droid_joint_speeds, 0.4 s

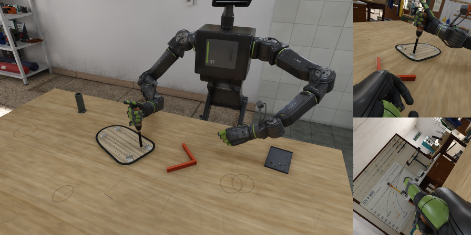R joints 30 37 -43 100 130 42 0, 631 -193 207, 81 57 12, 56 -82 9, 0, tips 66 95 80, 21 34 70, 5 30 61, -11 29 64, -29 44 74. L joints 80 51 -108 87 -19 46 140, 438 120 83, -51 -58 -64, -70 71 -7, 3, tips 18 -34 106, 18 -60 108, 6 -43 74, -10 -40 66, -21 -39 60. Torso joints 364. Base. Camera 1330 255 728, -78 -32 -54, -38 93 0

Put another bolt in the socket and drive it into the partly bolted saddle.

[-0.01, 0.00, 0.00, -0.01, -0.02, 0.00, 0.01, 1.00, 0.000, 0.000, 0.000, 0.000, 0.000, 0.000, 0.000, 0.000, 0.000, 0.000, 0.000, 0.000, 0.000, 0.000, 0.000, 0.00, 0.00, 0.00, 0.00, 0.00, 0.00, 0.00, 0.97, 0.000, 0.000, 0.000, 0.000, 0.000, 0.000, 0.000, 0.000, 0.000, 0.000, 0.000, 0.000, 0.000, 0.000, 0.000, 0.000, 0.000, 0.000, 0.000]
